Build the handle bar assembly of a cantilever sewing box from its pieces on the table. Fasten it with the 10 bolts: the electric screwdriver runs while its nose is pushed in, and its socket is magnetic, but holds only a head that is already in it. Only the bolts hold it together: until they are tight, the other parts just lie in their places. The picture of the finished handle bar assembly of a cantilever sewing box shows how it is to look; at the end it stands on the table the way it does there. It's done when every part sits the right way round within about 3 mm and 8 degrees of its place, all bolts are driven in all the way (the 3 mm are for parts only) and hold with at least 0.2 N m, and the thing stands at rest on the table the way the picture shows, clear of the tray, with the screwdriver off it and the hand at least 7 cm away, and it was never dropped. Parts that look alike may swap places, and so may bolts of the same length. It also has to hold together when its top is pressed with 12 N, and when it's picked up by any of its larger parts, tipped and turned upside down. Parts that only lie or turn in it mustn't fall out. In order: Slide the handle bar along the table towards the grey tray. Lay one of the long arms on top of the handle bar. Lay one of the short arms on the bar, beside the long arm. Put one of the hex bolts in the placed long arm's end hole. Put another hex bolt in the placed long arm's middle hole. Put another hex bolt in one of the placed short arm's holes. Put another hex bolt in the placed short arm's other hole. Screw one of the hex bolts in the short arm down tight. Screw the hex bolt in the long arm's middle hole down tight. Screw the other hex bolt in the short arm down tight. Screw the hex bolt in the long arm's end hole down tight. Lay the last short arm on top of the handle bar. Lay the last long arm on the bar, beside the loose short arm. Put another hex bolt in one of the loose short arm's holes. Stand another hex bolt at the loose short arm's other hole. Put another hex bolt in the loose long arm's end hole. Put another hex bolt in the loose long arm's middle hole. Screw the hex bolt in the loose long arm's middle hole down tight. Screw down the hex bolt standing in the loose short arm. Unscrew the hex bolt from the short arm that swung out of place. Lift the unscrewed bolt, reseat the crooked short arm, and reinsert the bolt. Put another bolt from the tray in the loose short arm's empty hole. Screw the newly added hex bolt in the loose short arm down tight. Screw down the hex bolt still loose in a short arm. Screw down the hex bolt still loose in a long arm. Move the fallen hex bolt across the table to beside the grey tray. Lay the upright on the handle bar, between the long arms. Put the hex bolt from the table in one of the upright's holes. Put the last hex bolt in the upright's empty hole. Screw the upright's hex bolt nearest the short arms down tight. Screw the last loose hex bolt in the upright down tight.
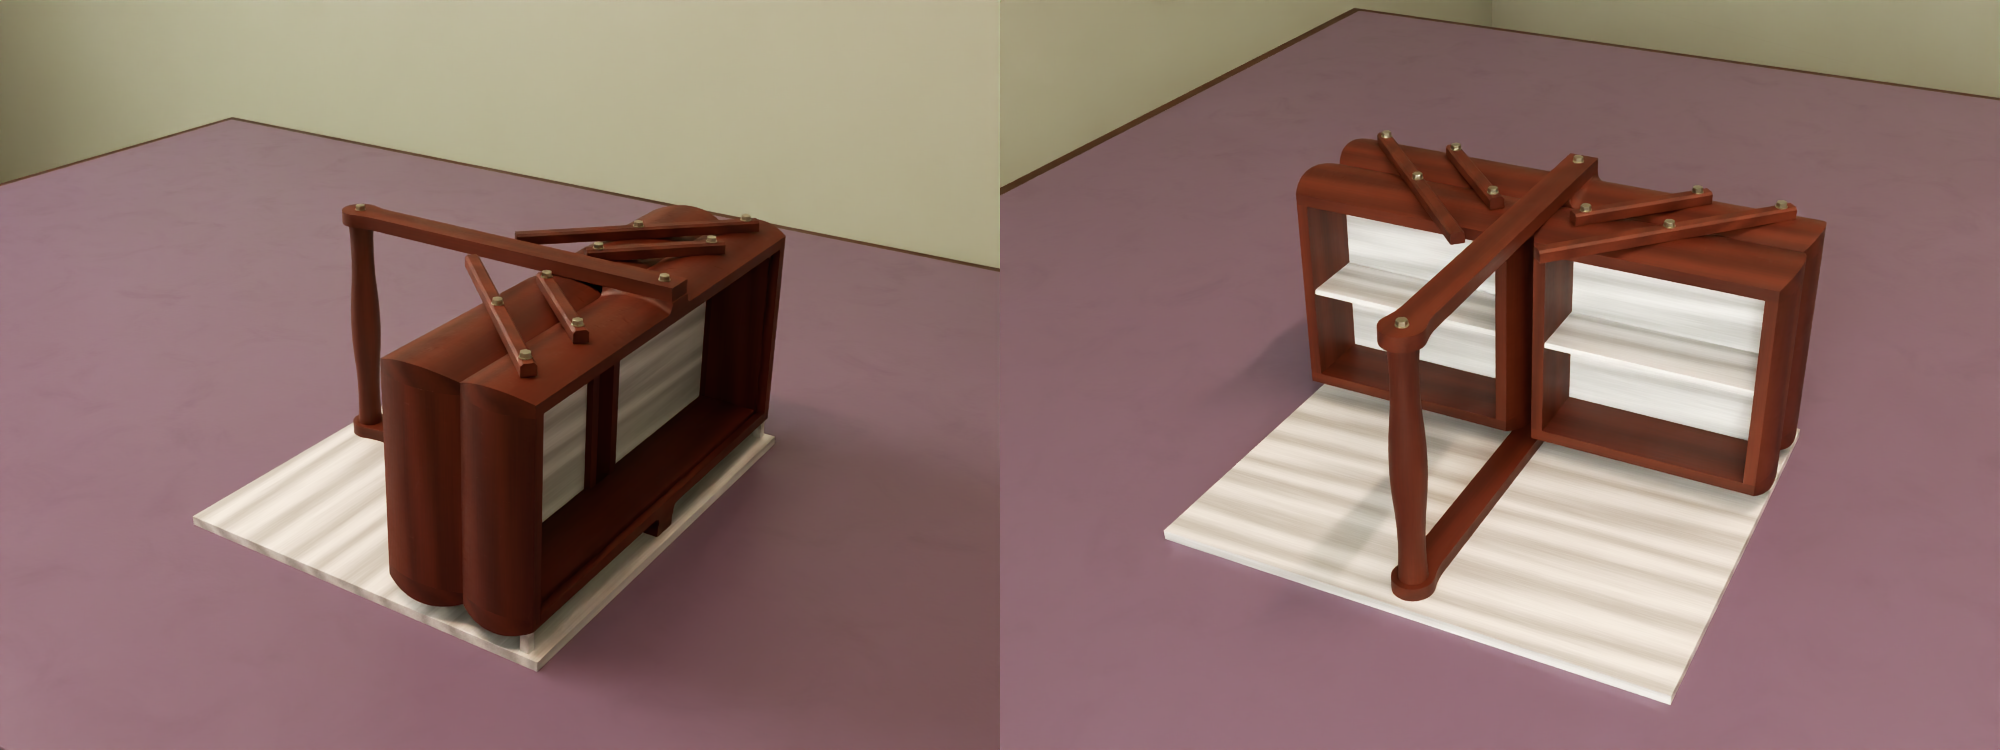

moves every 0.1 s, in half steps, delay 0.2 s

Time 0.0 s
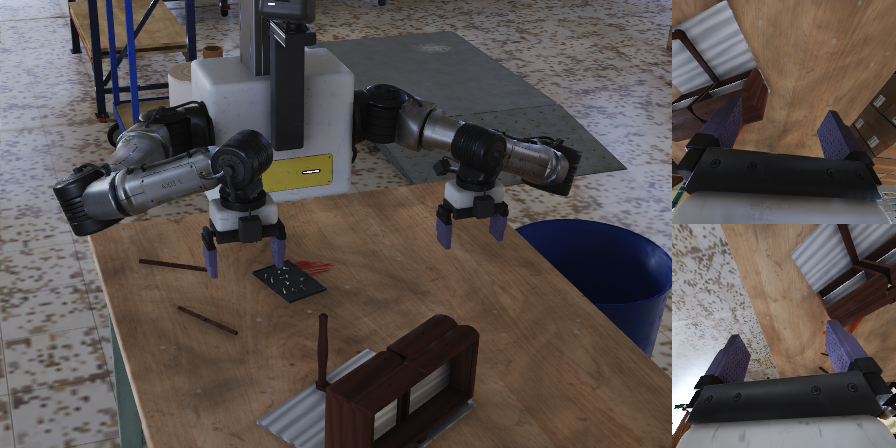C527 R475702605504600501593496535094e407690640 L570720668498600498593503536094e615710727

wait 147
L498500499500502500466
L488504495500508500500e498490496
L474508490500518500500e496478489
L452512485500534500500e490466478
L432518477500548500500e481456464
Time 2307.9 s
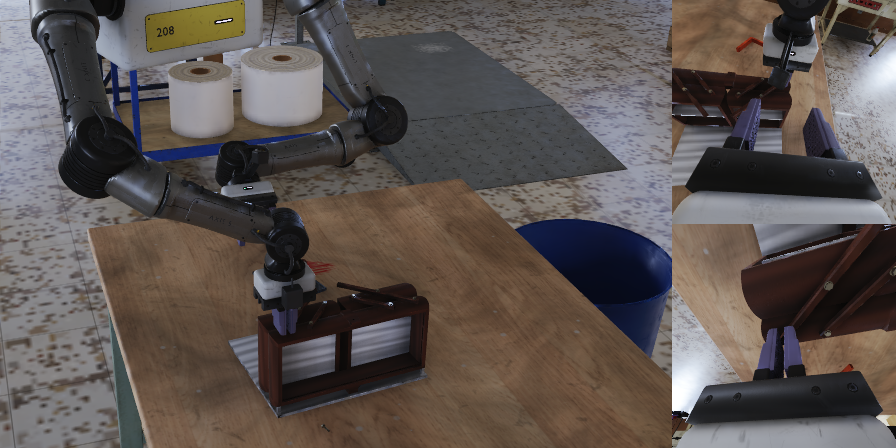C527 R489749632504600500600496507006e414664624 L473722670534537414407499463054e529698753

R500500497500620500500e488524511
R500502497500620500500
R498502499500608500514
R498500499500530500504e497504500
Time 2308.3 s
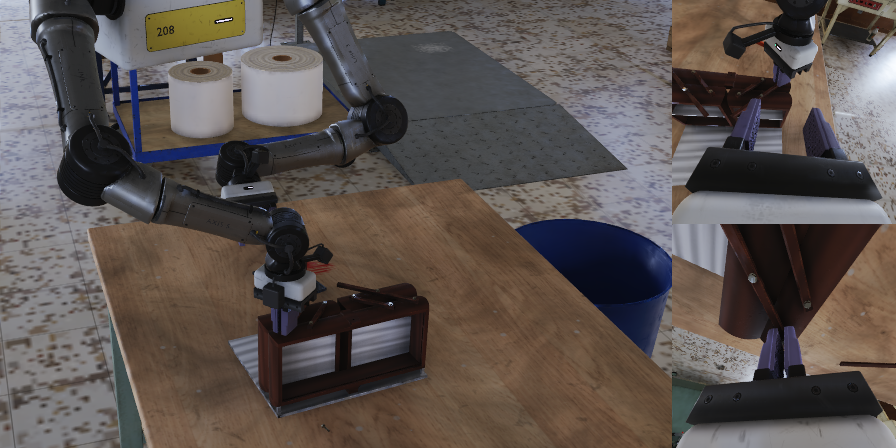C527 R488749631502600497569496427006e412669627 L473723670534537414407499463054e529698753

R498500499500436500500
R501496498498390499500
R502496501500382500500e512472486
R500496500500380500500
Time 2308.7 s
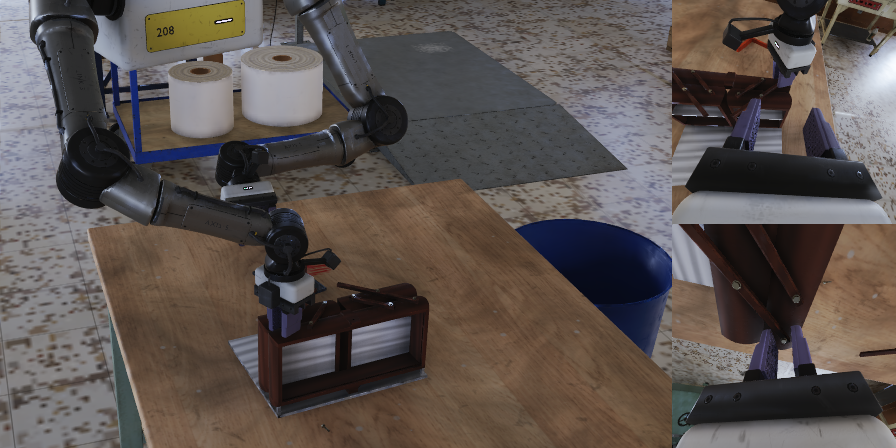C527 R488748631504600498589496454013e412668626 L473723670534537414407499463054e529698753

R500498500500380500500
R499500502500380500500e514476491
R500500500500380500500
R501500498500382500500
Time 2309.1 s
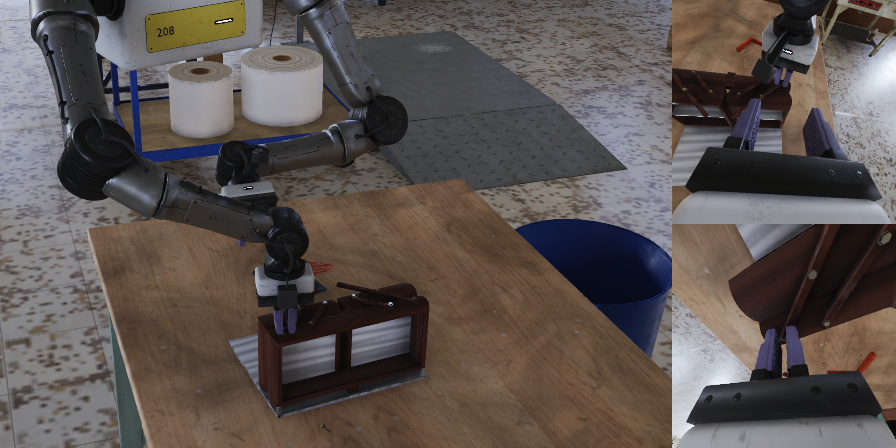C527 R489748633504600501586495551010e415663624 L473723670534537414407499463054e529698753

R500502500500382500500e515478495
R500500500500380500500
R501498498500380500500
R502498501500382500500
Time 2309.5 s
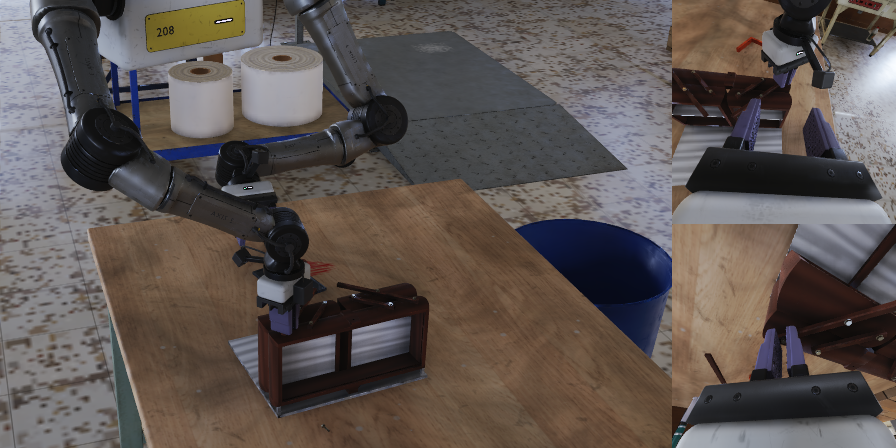C527 R488748634502600504514496599010e417658622 L473723670534537414407499463054e529698753

R500500503500382500500e515480498
R499500502500380500500
R501500498500380500500
R500502500499380502500e514484499
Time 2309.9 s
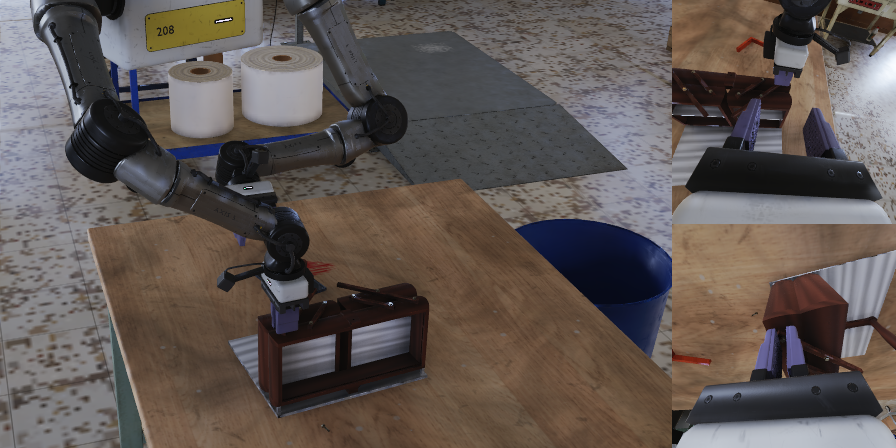C527 R487748635498600504432496573010e420654622 L474722670534537414407499463054e529698753

R500500500500382500500
R501498498500382500500
R498500499500380500500e511484499
R500500500500380500500
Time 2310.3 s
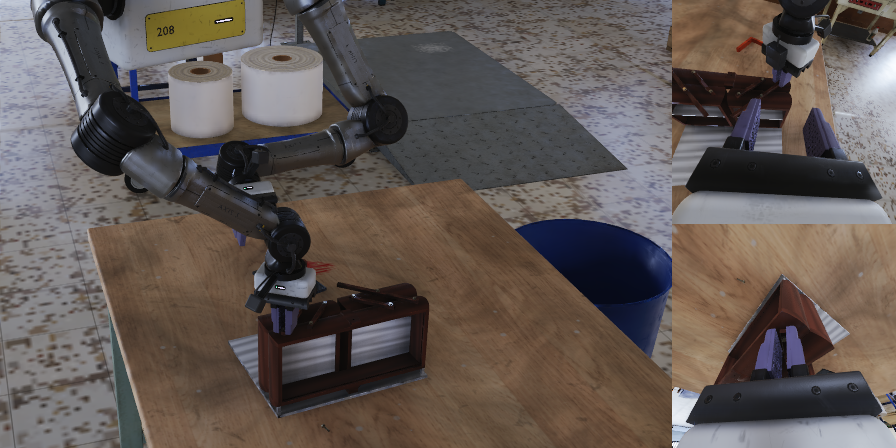C527 R485748634496600501400496492010e422652622 L473723670534537414407499463054e529698753

R500498500500382500500
R500500500500382500500e508488499
R500502500500380500490
R500502500500380500500
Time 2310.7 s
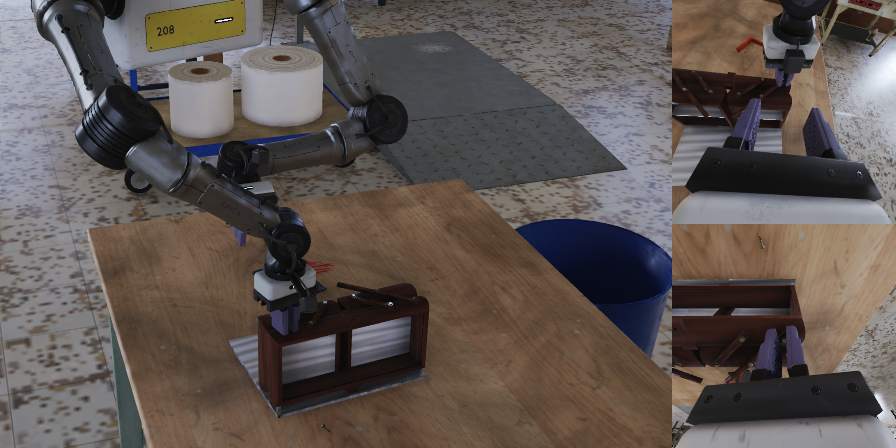C527 R485748632497600497444496417010e425649622 L473723670534537414407499463054e529698753

R500502500500386500500e510490501
R500500500500426500500
R500500500500472500500
hold
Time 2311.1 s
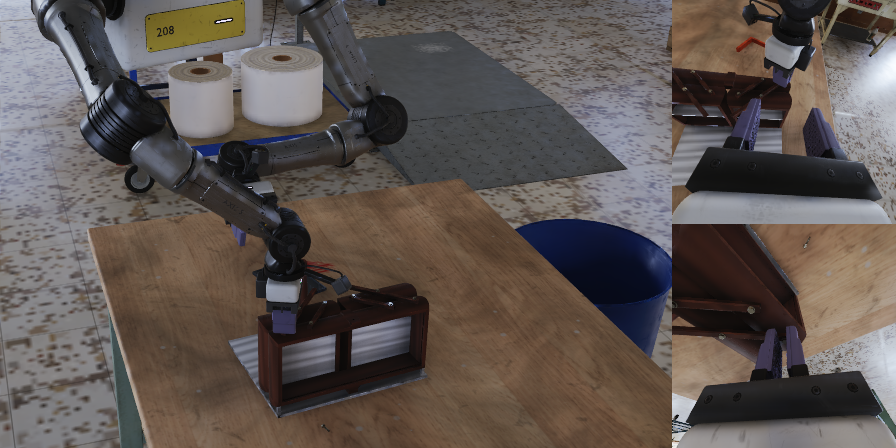C527 R486749631500600496506496400006e427647622 L473723670534537414407499463054e529699753

hold
hold
hold
hold
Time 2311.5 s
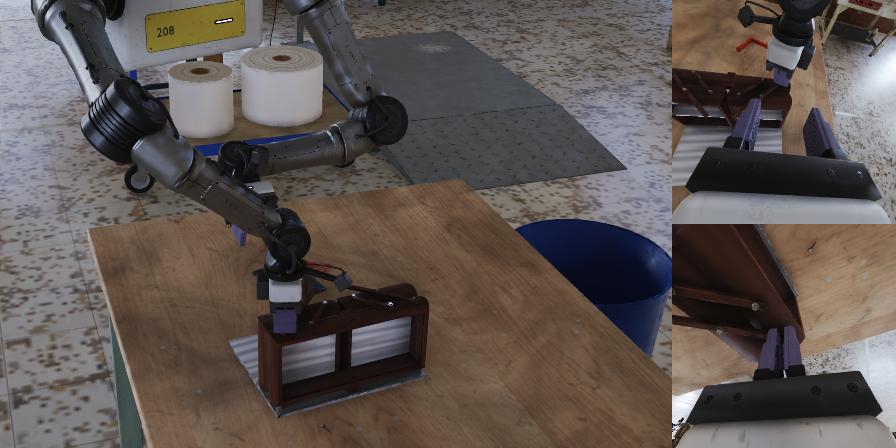C527 R486749631500600496508496400006e426647622 L473723670534537414407499463054e529698753

hold
hold
hold
hold
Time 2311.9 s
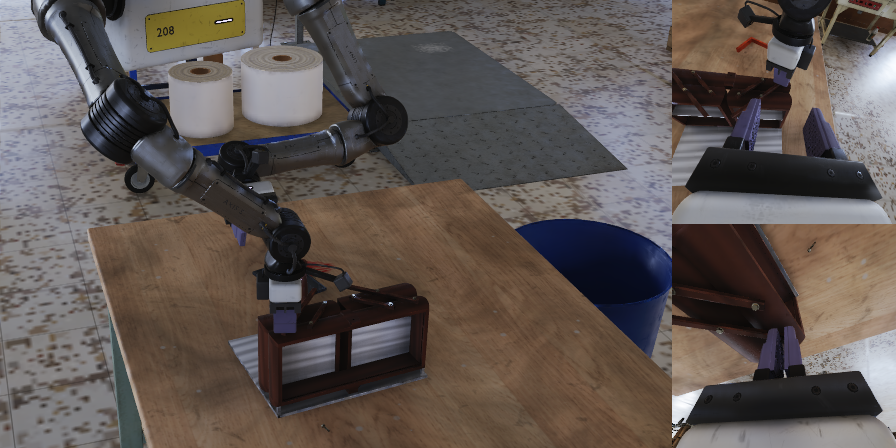C527 R486749631500600496507496400006e426647622 L473723670534537414407499463054e529698753

R500500500500512500500
R499500502500554500500
R499500502500596500500e494508500
R499502502500616500500
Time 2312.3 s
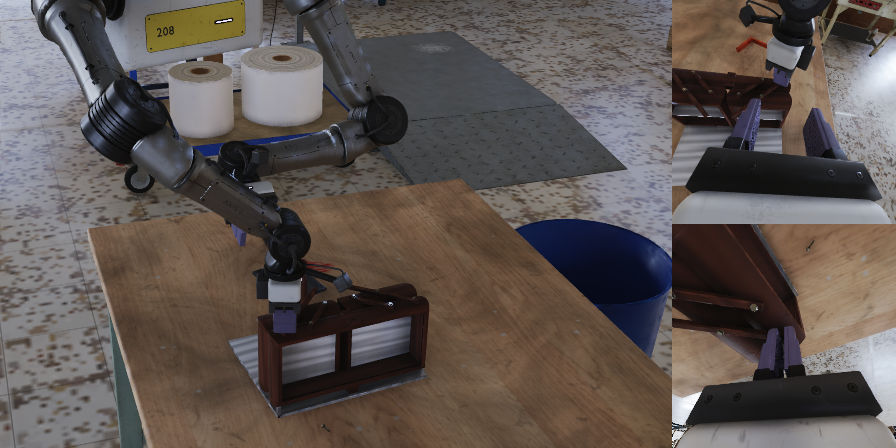C527 R486749631499600496480495402006e426648622 L473723670534537414407499463054e529698753

R499502502501620498500e492510501
R499502502501620498500
R499502502502620501500
R499500502502620501500e493512499
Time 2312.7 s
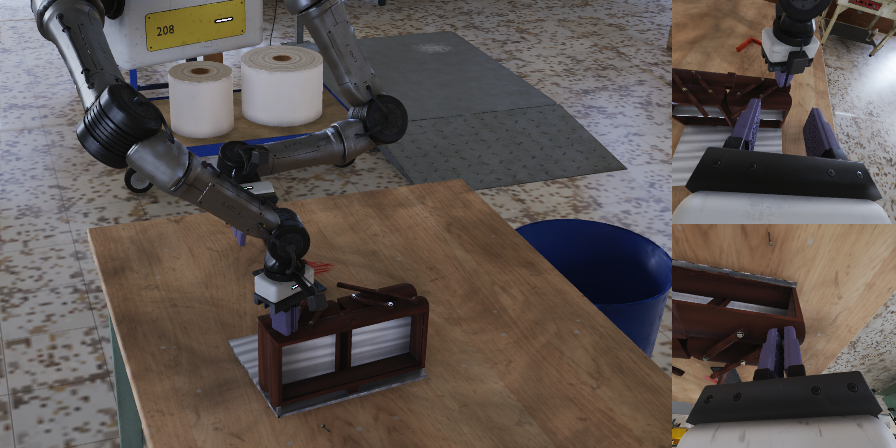C527 R485749633497600499411496454006e424650622 L473723670534537414407499463054e529698753

R500500503500618500500
R500500503500618500500
R500500503500620500500e490512502
R502500501503620500500
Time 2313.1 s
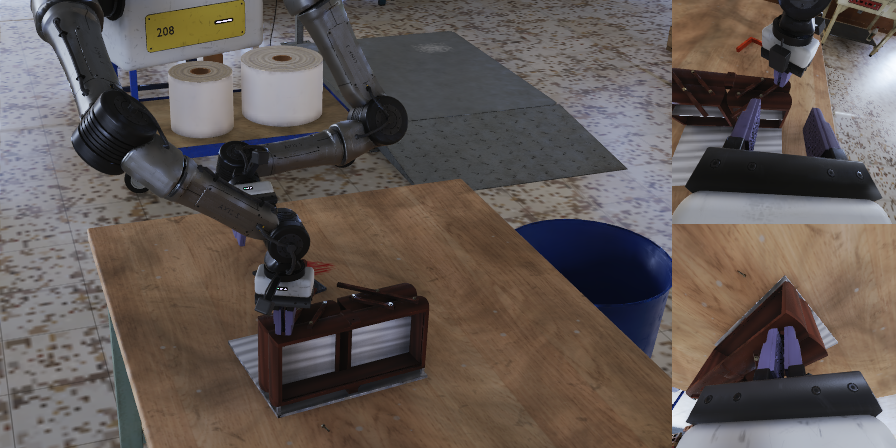C527 R486749634497600502409496541006e422653622 L473723670534537414407499463054e529698753

R502500501503620500500
R502500501500618500500e490514502
R502500501500618500500
R502500501501620498500e490514502
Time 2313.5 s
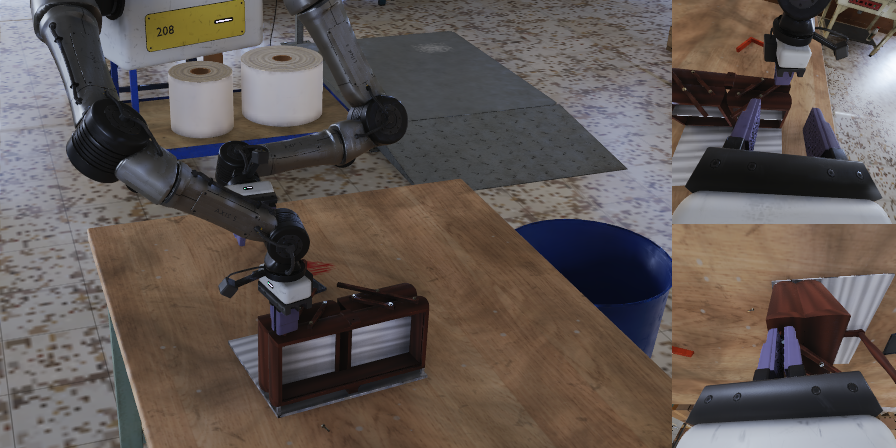C527 R487749635499600504475496597006e419656622 L473723670534537414407499463054e529698753

R502500501501620498500
R502500501500618500500
R502500501500618500500e488520505
R500500500500620500500
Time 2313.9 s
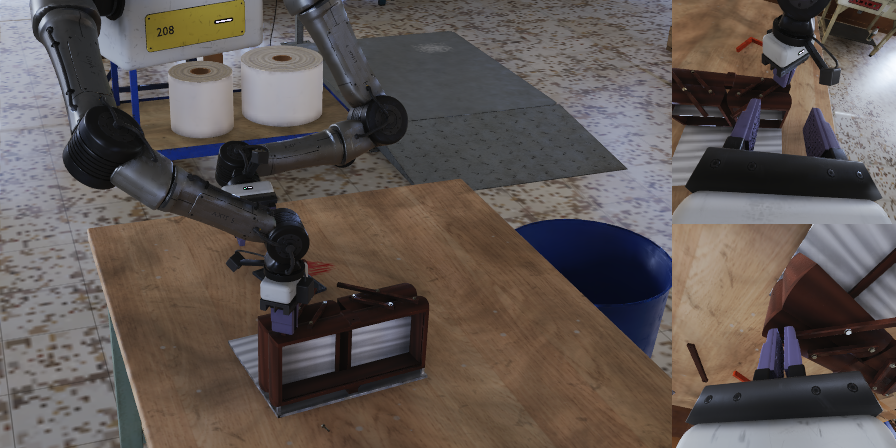C527 R489749634503600503560496580006e417660623 L473723670534537414407499463054e529698753

R500500500500620500500
R500500500498620499500e488518508
R500500500498618499500
R500500500501618498500
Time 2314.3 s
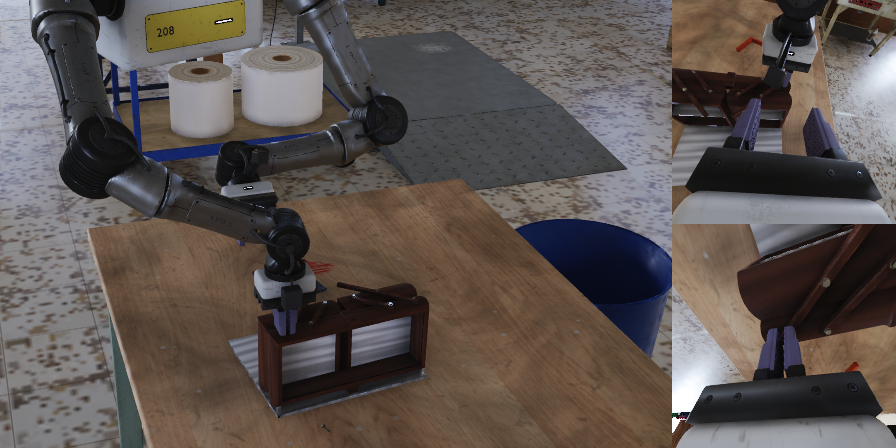C527 R489749632504600500599496514006e414664625 L473722670534537414407499463054e529698753

R500500500501620498500e488522508
R500500500500620500500
R500500500500596500515
R500498500500510500504e500498500
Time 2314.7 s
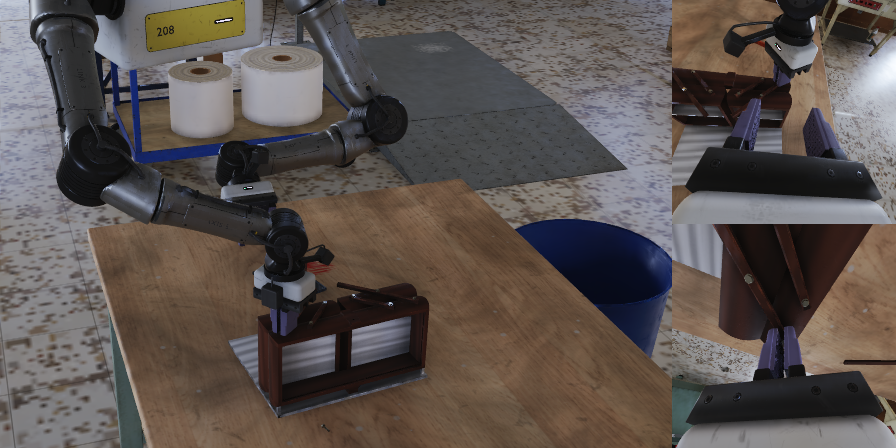C527 R488749631503600497573496431006e412669627 L473723670534537414407499463054e529698753

R500498500500424500500
R501498498500386500500
R500498500500380500500e512474486
R502498501500380500500
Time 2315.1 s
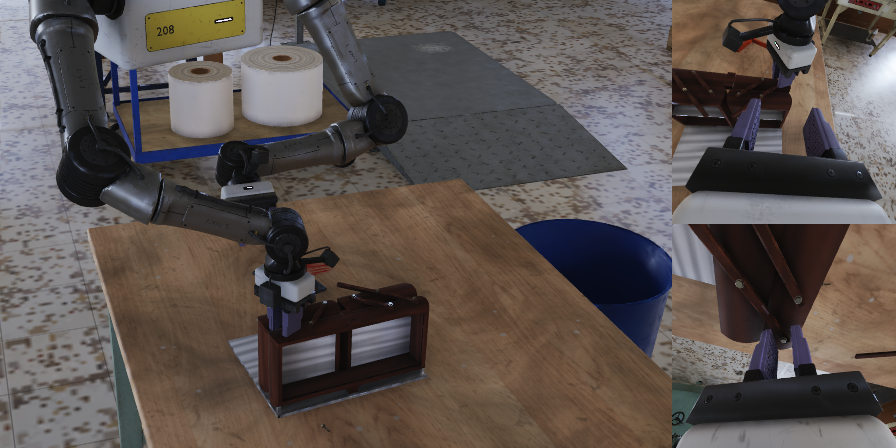C527 R488748631504600498591496458021e412668626 L473723670534537414407499463054e529698753

R500498500500380500500
R500500500500380500500e514476491
R500500500500382500500
R500498500500382500500
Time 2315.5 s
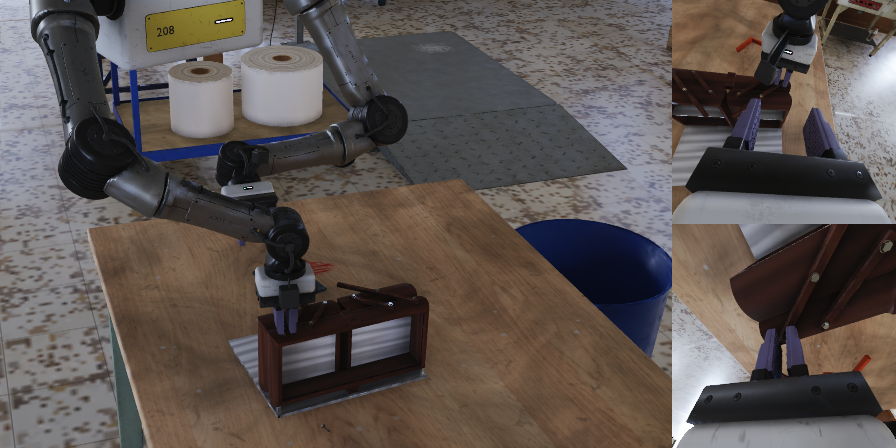C527 R489748633505600501589495545010e415662624 L473723670534537414407499463054e529698753

R499500502500380500500e514478493
R500500500500380500500
R501500498500380500500
R500500500500380500500e514482496
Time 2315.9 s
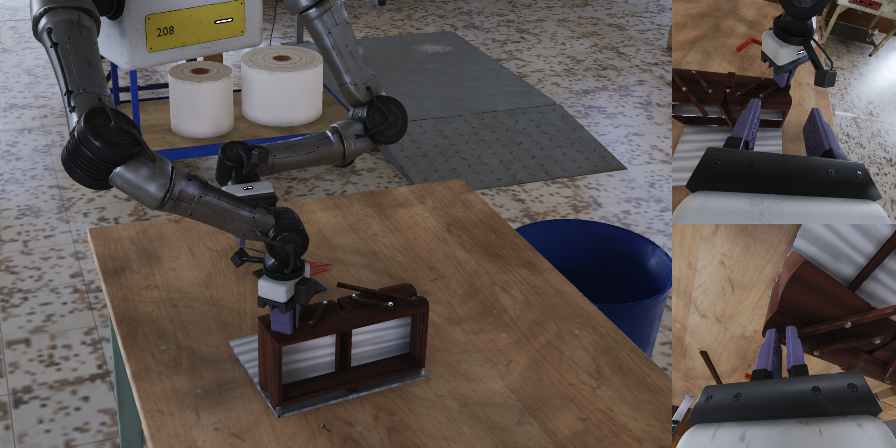C527 R488748634502600504521496598010e418658622 L473723670534537414407499463054e529698753

R499500502500382500500
R500498500500382500500
R500500500500380500500e514484499
R500502500500380500500
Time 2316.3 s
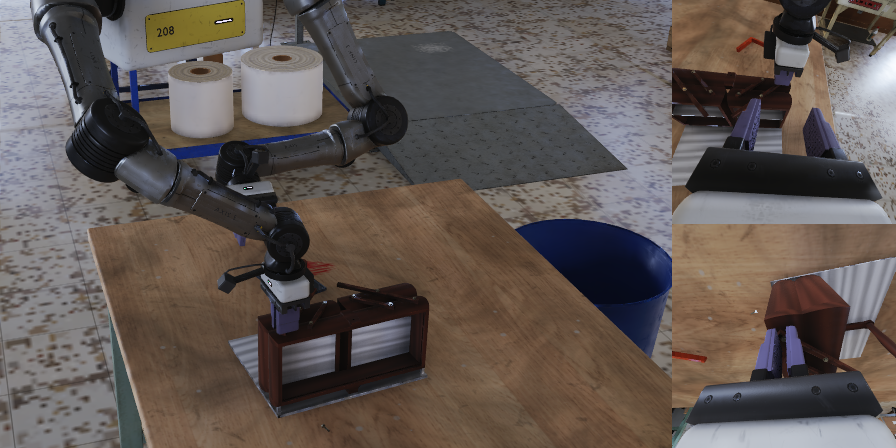C527 R487748635498600504437496577010e420655622 L473723670534537414407499463054e529698753

R500500500500382500500
R500500500500382500500e514484499
R500500500500380500500
R501498498498380499500
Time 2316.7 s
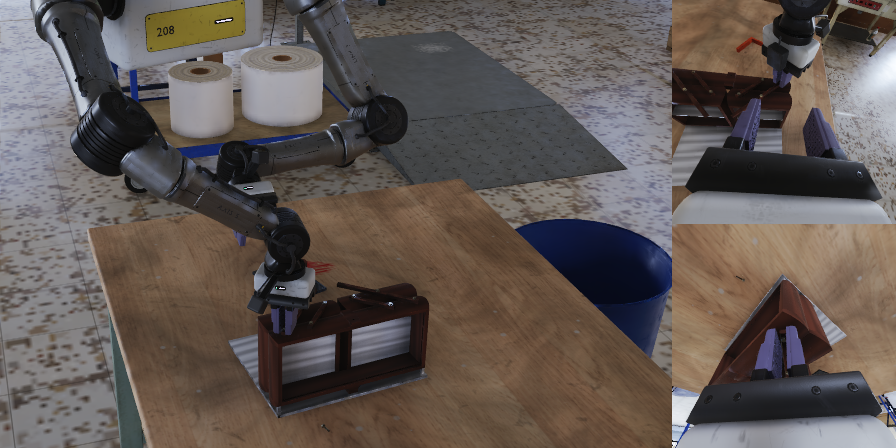C527 R485748634496600501401496487010e423651622 L473723670534537414407499463054e529698753

R500500500500382500500e510488501
R500502500500382500500
R501500498500380500490
R498502499500380500500e510488501
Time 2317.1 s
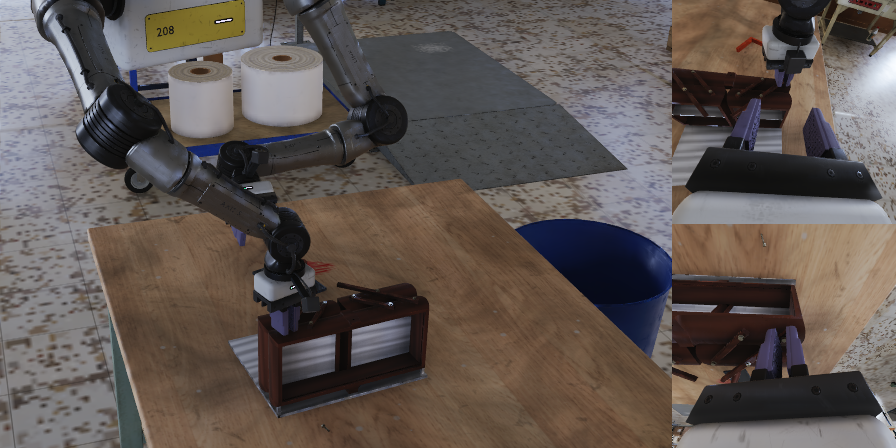C527 R485748632497600497448496415010e425649622 L474723670534537414407499463054e529698753

R500500500500392500500
R500500500500436500500
R500500500500478500500
hold
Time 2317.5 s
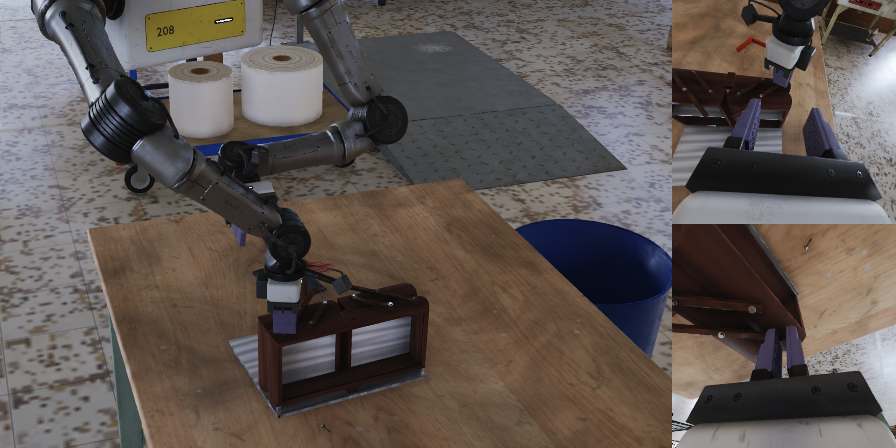C527 R486749631500600496506496400006e427647622 L473723670534537414407499463054e529698753

hold
hold
hold
hold
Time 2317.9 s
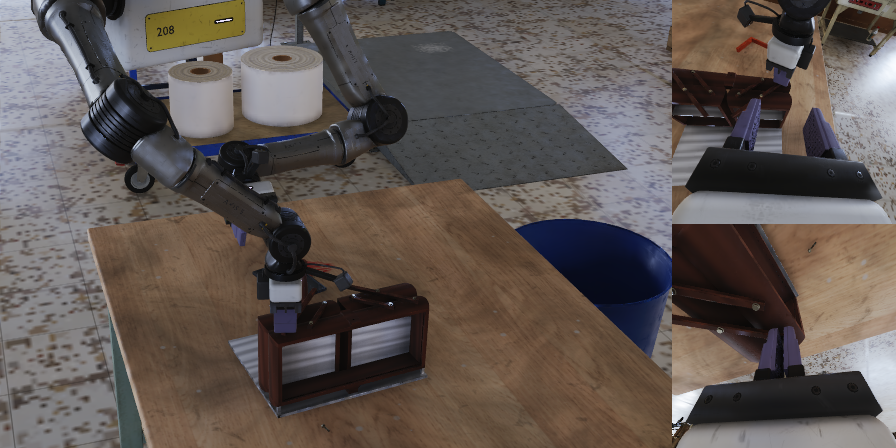C527 R486749631500600496508496400005e426647622 L473723670534537414407499463054e529698753

hold
hold
hold
hold
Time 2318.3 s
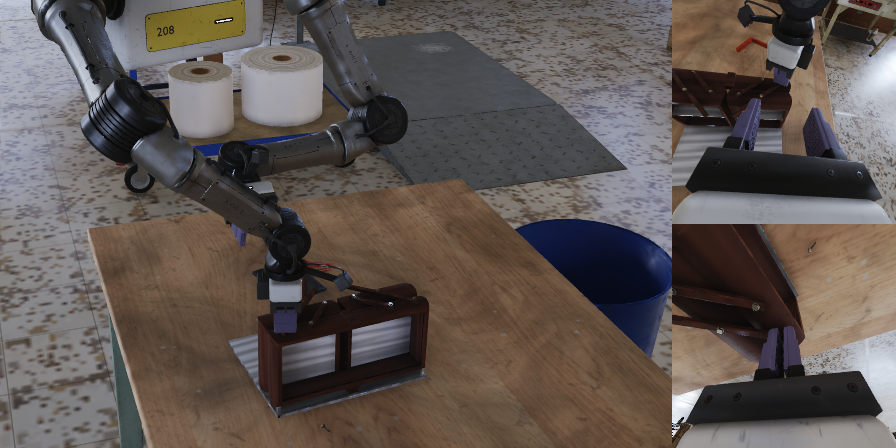C527 R486749631500600496508496400005e426647622 L473723670534537414407499463054e529698753

R499500502500532500500
R499502502500580500500e496506499
R499502502500608500500
R499502502500618500500
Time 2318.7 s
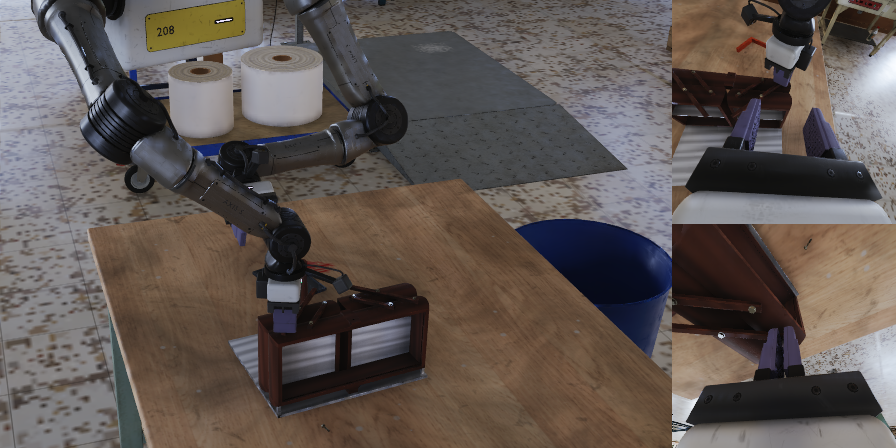C527 R486749631499600496480496402005e426648622 L473723670534537414407499463054e529698753

R500502500500620500500e492510501
R500502500500618500500
R500502500500620500500e493510502
R500502500501620498500
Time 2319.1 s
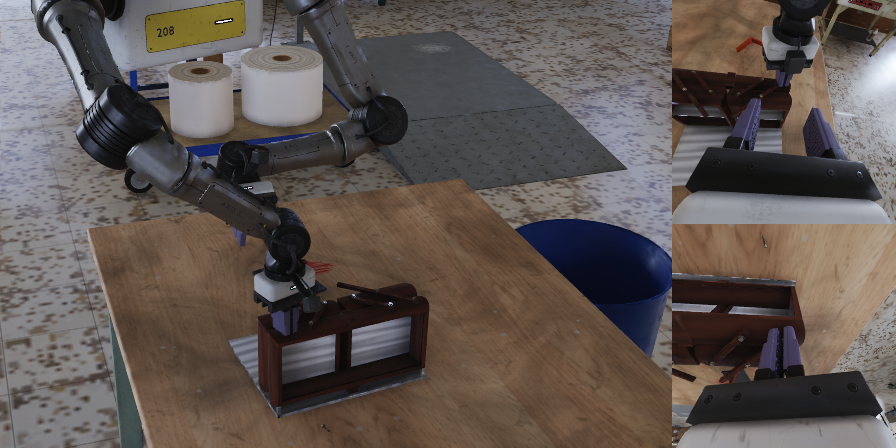C527 R485749633496600498412496454004e424650622 L473722670534537414407499463054e529699753

R500502500501620498500
R500502500500620500500e492512501
R502502501500618500500
R502502501500618500500
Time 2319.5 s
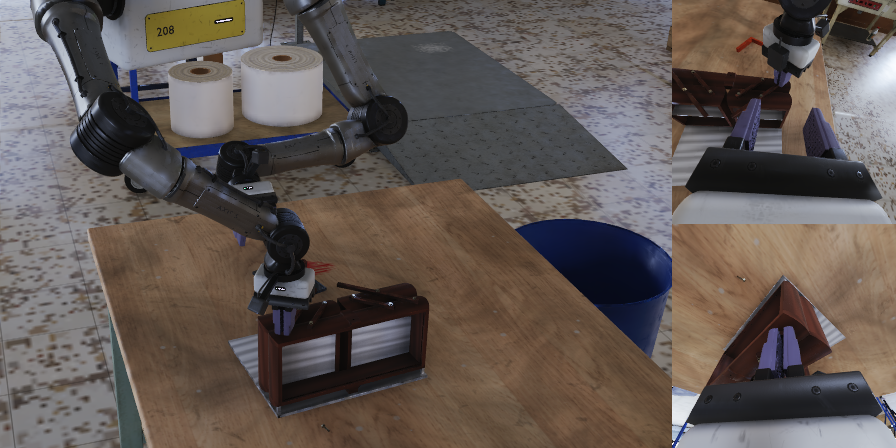C527 R486749634497600503409496541004e422653622 L473723670534537414407499463054e529698753

R502502501500620500500e490516502
R502502501500620500500
R502502501501618498500
R502502501501618498500e490516505
